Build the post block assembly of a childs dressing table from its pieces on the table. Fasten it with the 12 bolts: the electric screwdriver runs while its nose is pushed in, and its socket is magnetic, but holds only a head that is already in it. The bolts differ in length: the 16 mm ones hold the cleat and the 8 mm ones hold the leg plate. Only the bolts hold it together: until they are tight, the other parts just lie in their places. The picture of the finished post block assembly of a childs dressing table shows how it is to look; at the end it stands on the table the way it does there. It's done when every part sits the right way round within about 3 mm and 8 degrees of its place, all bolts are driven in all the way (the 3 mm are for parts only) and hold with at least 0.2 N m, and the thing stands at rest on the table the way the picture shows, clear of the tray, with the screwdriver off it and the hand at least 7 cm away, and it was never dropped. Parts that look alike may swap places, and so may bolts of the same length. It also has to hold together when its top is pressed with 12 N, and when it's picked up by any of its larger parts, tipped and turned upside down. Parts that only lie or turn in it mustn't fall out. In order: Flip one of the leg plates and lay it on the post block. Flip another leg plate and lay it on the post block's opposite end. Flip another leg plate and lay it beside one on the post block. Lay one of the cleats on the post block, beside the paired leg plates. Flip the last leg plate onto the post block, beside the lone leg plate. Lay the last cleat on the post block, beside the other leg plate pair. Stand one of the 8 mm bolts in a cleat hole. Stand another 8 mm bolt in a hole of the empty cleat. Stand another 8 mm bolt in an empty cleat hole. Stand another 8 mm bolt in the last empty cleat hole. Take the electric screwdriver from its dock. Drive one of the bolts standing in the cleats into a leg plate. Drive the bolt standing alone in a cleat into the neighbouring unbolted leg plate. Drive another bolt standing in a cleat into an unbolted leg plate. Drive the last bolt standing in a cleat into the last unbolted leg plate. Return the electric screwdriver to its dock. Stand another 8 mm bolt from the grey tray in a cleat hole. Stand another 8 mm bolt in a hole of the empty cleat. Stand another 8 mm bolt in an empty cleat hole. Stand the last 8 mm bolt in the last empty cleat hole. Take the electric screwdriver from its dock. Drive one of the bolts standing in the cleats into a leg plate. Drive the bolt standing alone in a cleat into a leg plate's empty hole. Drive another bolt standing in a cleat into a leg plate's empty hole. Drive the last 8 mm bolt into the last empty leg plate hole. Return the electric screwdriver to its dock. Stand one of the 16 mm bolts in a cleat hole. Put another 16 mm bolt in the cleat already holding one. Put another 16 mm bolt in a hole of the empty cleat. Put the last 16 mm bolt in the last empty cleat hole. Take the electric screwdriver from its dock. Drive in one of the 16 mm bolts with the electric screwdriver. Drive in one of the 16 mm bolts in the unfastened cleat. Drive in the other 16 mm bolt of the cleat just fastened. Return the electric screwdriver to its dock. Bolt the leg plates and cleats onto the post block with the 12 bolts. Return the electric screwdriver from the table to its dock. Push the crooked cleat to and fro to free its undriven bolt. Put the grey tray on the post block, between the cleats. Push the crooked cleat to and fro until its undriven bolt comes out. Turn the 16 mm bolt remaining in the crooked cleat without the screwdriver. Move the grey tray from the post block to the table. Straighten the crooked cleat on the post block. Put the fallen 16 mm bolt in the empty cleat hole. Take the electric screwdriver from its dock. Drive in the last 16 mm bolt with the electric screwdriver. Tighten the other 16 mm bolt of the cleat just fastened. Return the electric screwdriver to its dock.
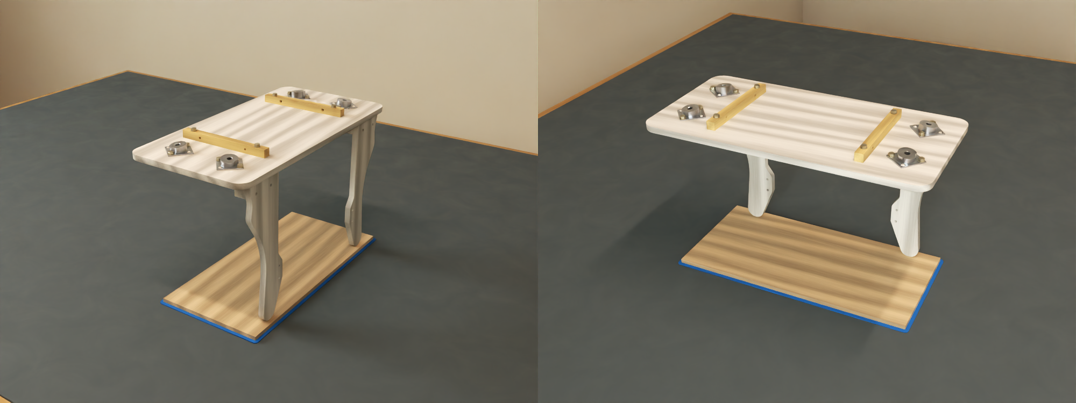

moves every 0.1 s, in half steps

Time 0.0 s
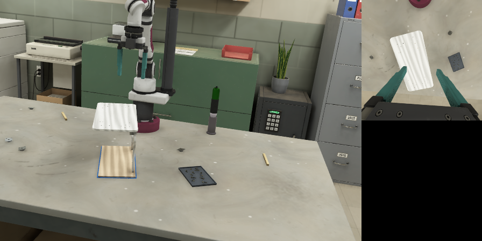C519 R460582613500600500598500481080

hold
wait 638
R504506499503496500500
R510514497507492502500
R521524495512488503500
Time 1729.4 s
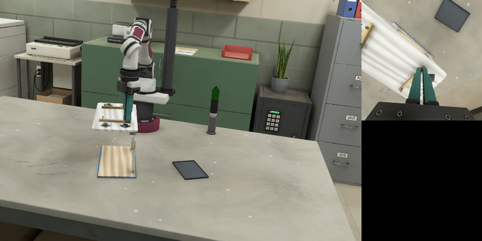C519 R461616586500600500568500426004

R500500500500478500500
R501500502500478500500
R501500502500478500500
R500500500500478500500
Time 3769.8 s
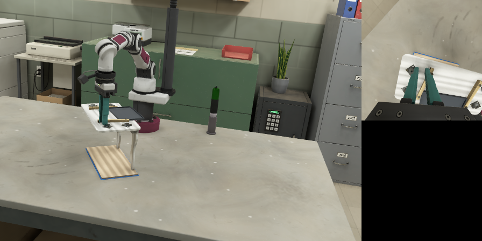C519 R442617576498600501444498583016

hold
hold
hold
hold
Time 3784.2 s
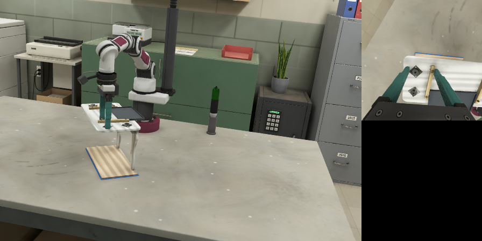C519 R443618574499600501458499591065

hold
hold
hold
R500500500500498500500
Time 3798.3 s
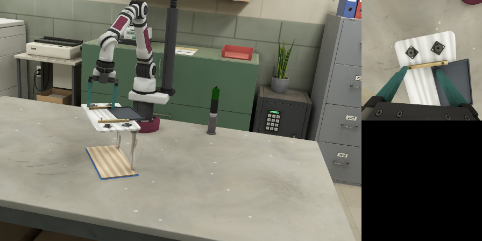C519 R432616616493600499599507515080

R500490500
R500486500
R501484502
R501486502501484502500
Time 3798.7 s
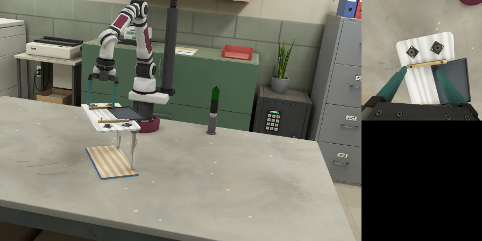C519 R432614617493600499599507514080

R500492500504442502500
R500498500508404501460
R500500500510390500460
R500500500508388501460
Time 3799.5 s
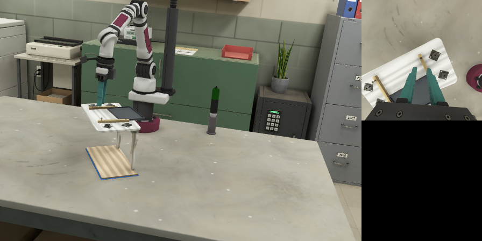C519 R432613616492600500503500600018

R512498449504432499500
R521498417502460496500
R524500405501470494500
R524502405501472494500
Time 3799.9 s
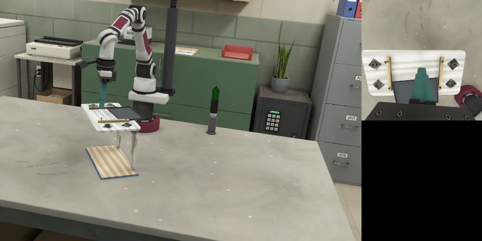C519 R435612604494600500468498595000

R524502405501472494500
R524500405498474494500
R523498403498472494500
R520500416499476496500
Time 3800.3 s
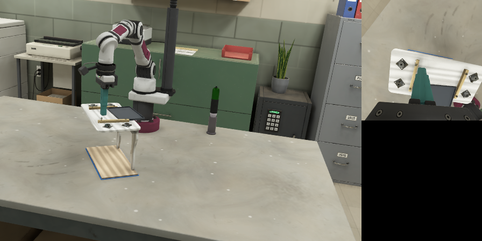C519 R440612582498600502447497585000

R511502452
R504504482
R499512496
R499518496499500498500
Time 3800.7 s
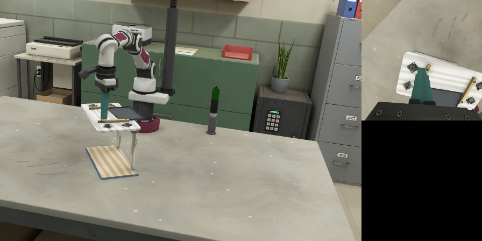C519 R442613576498600501442498582000

R499516496
R499514498
R500510500
R500506500
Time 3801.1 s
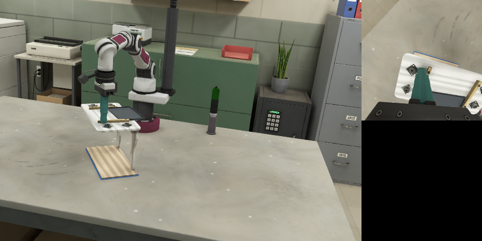C519 R442617576499600501442498581000

hold
hold
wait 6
R500502500
hold
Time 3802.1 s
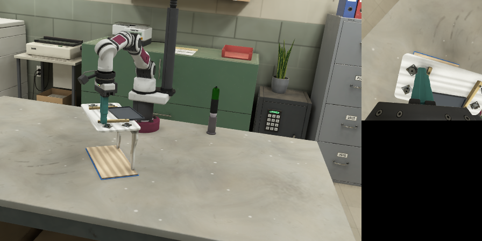C519 R442617576499600501442499581000

R502504499
hold
R500502500
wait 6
R500502500500500500528
R498500501
hold
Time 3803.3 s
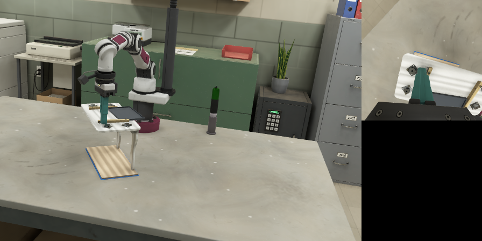C519 R442617576499600501442499581003

R500500503
R498500504
hold
R497500502
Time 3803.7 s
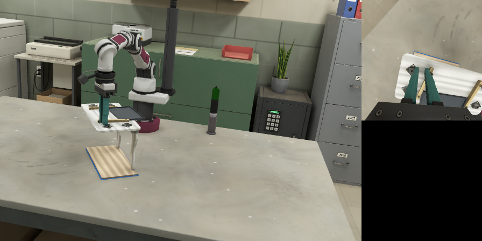C519 R442617576499600501443499582015

hold
hold
hold
hold
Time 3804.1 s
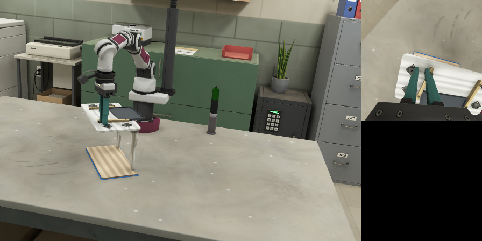C519 R442617576500600501443499582015

hold
hold
hold
hold
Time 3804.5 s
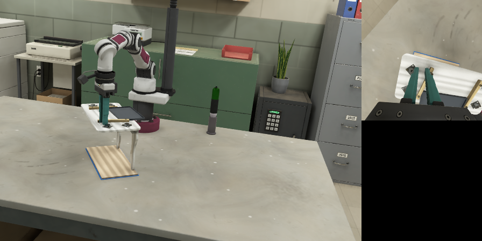C519 R442617576500600501444499583016

hold
hold
hold
hold
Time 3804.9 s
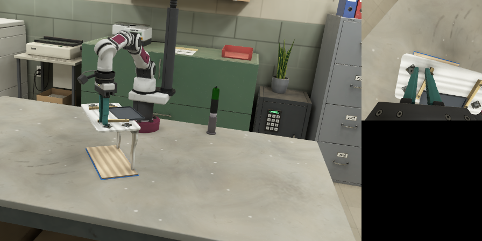C519 R442617576500600501444499583016

hold
hold
hold
hold
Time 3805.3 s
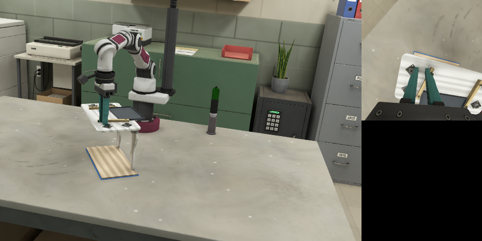C519 R442617576500600501444499583017

hold
hold
hold
hold
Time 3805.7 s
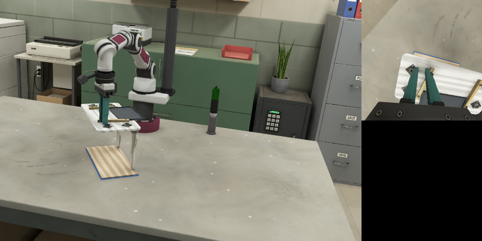C519 R442617576500600501444499583017

hold
hold
hold
hold
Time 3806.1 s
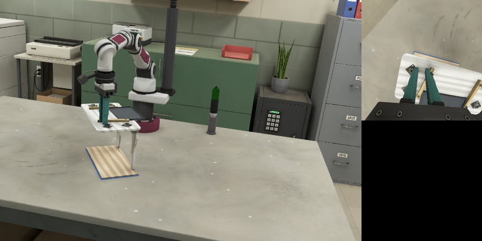C519 R442617576500600501444499583017

hold
hold
hold
hold
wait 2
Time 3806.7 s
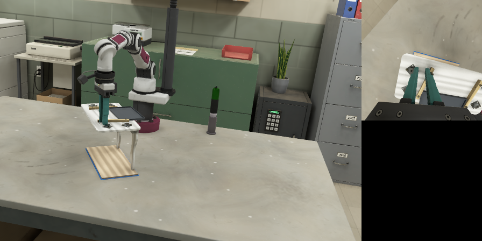C519 R442617576500600501444499583017

hold
hold
hold
hold
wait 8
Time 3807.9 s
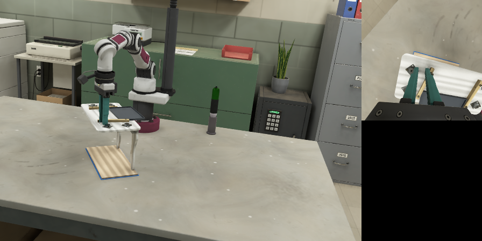C519 R442617576500600501444499583017

hold
hold
hold
hold
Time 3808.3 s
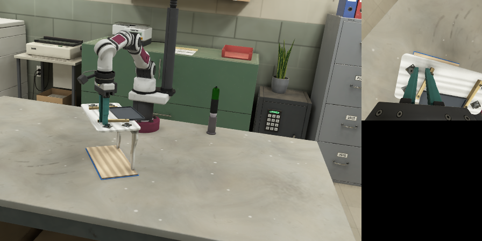C519 R442617576500600501444499583017

hold
hold
hold
hold
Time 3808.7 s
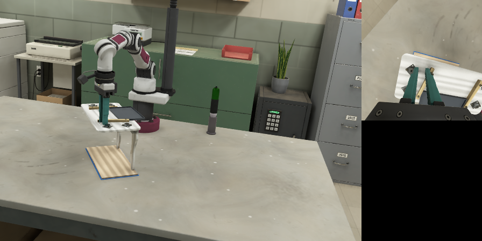C519 R442617576500600501444499583017

hold
R498500501500496503492
hold
hold
hold
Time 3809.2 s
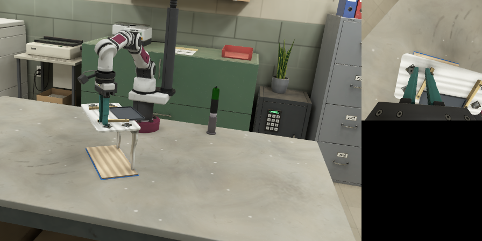C519 R442617576499600501444499583017

R498500501500496500500
hold
R499498498
R499490498
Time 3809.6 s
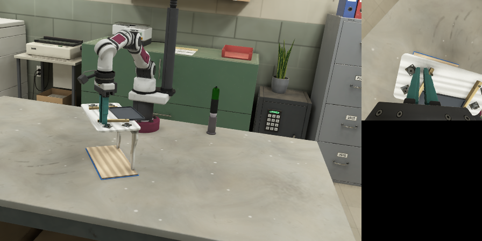C519 R442617576499600501442499582009

R500482500
R500478500
R500480500500504500500
R500490500500522500500
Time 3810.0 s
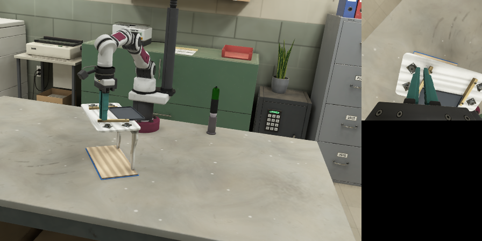C519 R441613576499600501443499582009

R502498499500534500500
R508500494500524500500
R513500490500510500540
R510500493500502500540
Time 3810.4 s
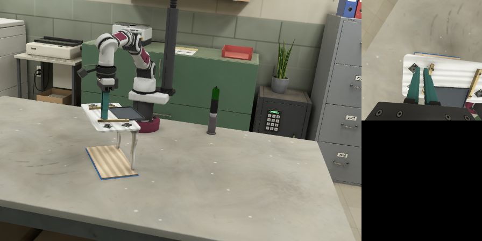C519 R443612575499600500457499590009

R503500498502500499540
R500500500500500500540
R500500500500500500540
R500500500500500500530
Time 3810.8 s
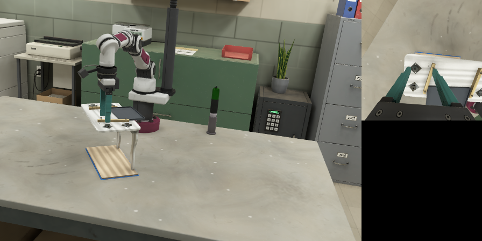C519 R443613575499600501458499591057

hold
R500500500
R500502500
R499510498
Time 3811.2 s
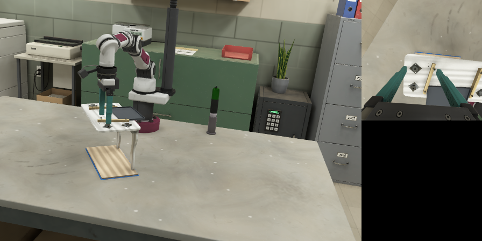C519 R443613575499600501457499591080

R499518498
R500520500
R500518500
R500514500
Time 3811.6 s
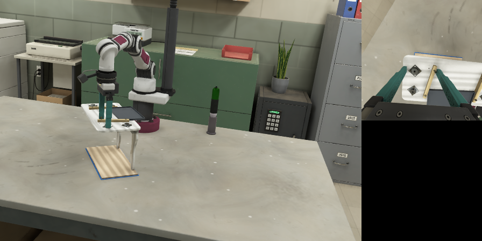C519 R443616575499600501457499590080

R500508500
R500504500
hold
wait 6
R500500500500500500492
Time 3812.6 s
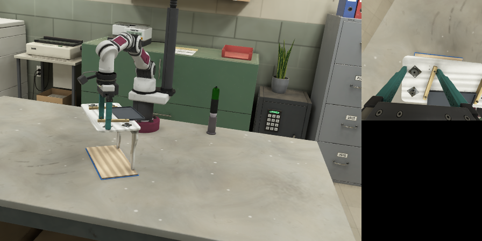C519 R443618575499600501457499590080

hold
hold
hold
R502500499500498500481
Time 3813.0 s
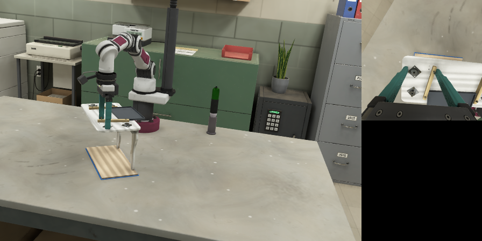C519 R443618575499600501458499591074

R503500498
hold
R502500499
R502500499
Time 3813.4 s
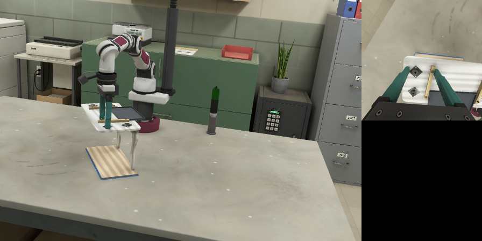C519 R443618574499600501457499591066

hold
hold
hold
hold
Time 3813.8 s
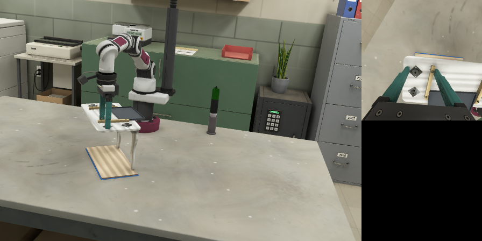C519 R443618574499600501458499591066

hold
hold
hold
hold
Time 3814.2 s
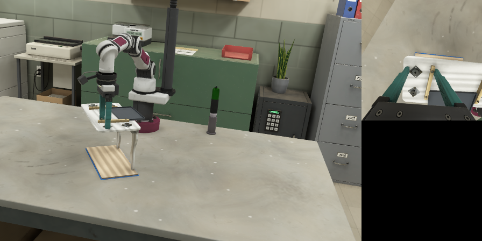C519 R443618574499600501458499591065

hold
hold
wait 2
R502500499500498500514
hold
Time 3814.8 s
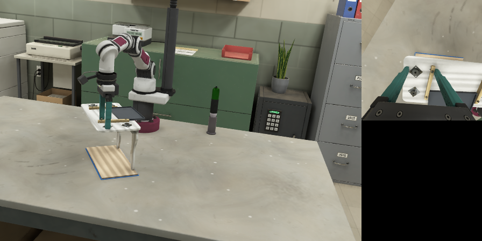C519 R443618574499600501458499591075

hold
hold
hold
R502498503
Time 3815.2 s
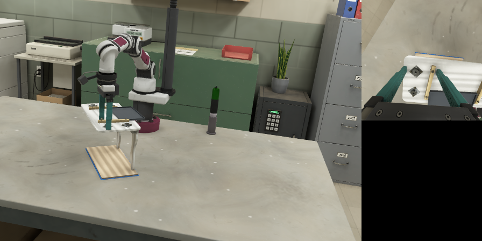C519 R444618574499600501457499590079

R510498507
R528500514
R544500519
R548498521
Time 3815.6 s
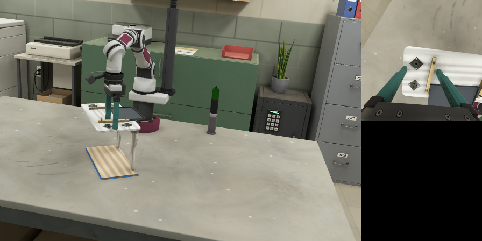C519 R450618577499600501457499590079

R545498521
R531498515
R522500509
R515500506
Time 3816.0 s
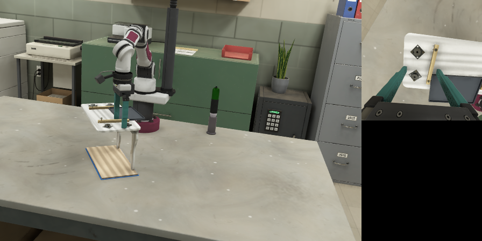C519 R456617580499600501457499590079

R511500504
hold
hold
R497498500
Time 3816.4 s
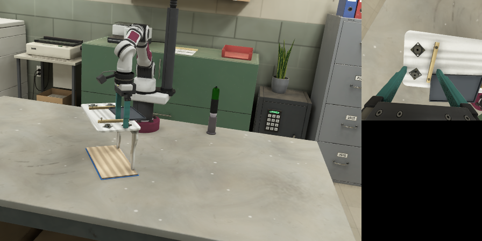C519 R457617581499600501457499590079

R496498498
R496498498
hold
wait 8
R500498500
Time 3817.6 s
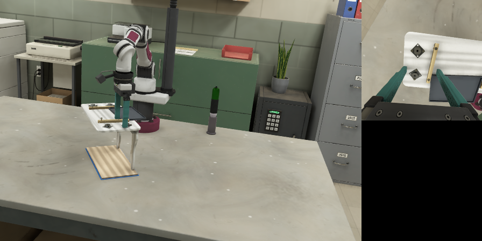C519 R456617580499600501457499590079

R500492500
R500484500
R500480500
R500482500500510500500
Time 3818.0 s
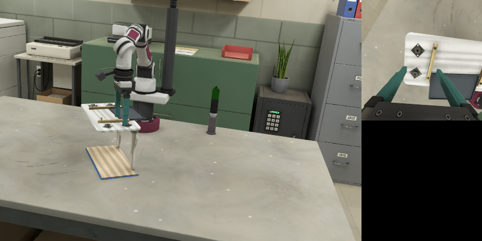C519 R456614580499600501457499590079

R500488497500550500500
R500496500500590500500
R500500500500608500500
R500500500500612500500
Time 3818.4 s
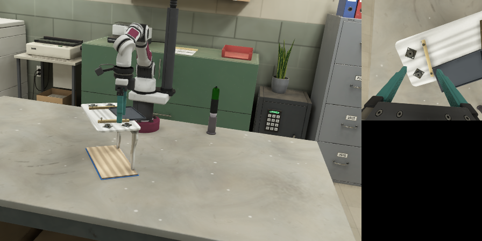C519 R456613580499600501499499600079

R500500500500612500500
R500500500500612500500
R501500502500612500500
R494500509500604500500
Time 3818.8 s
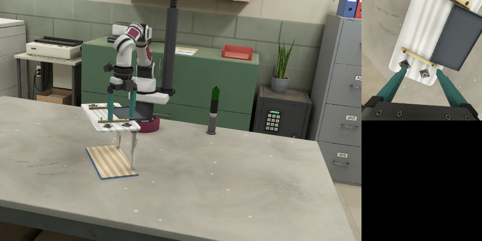C519 R456613580500600500572500569079

R474500539501570502500
R455500571500536503500
R446498588499520506500
R442498590499516506500
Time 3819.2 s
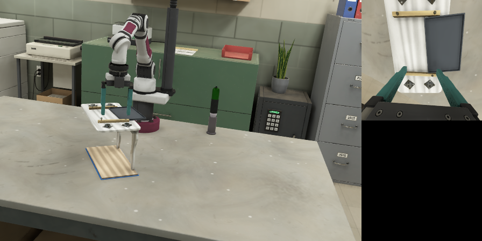C519 R450613590498600499595502531079

R442498590502514506500
R443498587502514506500
R443498587502516506500
R447498579502514506500
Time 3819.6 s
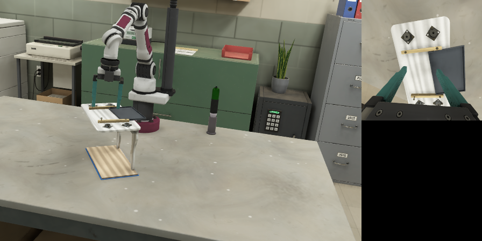C519 R438612608495600498598506520079

R467500549501508504500
hold
R497508502
R499514498
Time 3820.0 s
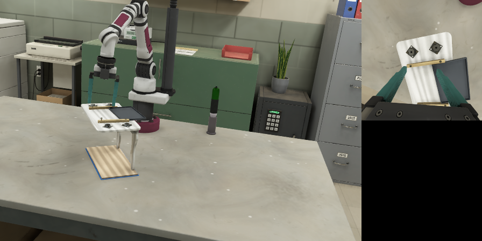C519 R432613617492600498599508514079

R500516500
R500512500
R500508500
R500506500
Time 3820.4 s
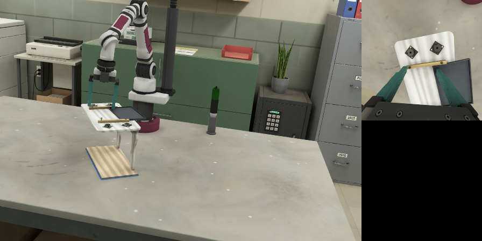C519 R432615617492600499599508514079

hold
hold
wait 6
R500502500
hold
